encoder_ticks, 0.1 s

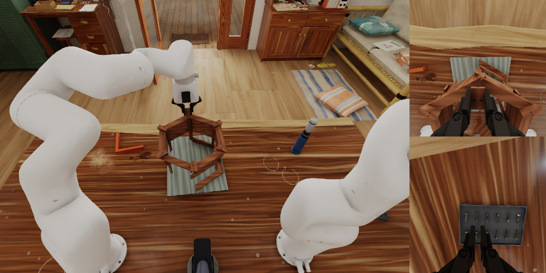R joints -7 5 -53 148 -10 21 49, 246 -697 65, -4 -19 -98, -98 18 1, 8. L joints 37 20 -9 93 4 68 31, 555 48 222, 0 0 -100, 7 -100 0, 21. Camera -83 -3 804, 64 -2 -77, -4 -100 0
1963,2101,1440,3730,1930,2287,2610,8,2473,2273,1943,3103,2089,2818,2403,21

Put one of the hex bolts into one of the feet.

1962,2101,1441,3730,1932,2287,2608,9,2476,2283,1943,3104,2088,2803,2411,0
